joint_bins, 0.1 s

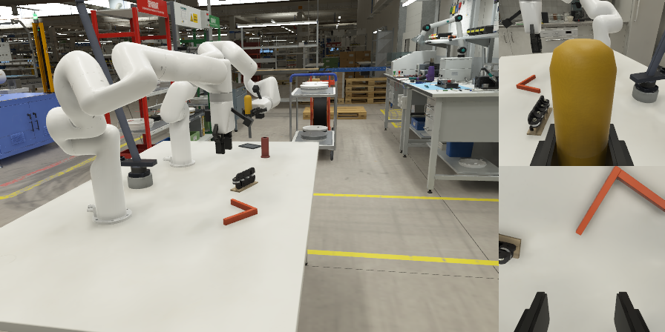R joints 106 -51 -66 131 -46 80 -110, 416 -176 216, 0 0 -100, -14 -99 0, 54. L joints 1 30 -44 108 50 133 -161, 399 366 249, -30 -95 -11, -95 30 0, 35. Camera 764 -1432 507, -20 94 -27, 98 19 -4

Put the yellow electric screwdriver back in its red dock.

121 128 125 129 126 126 132 155 116 136 130 112 132 137 131 0
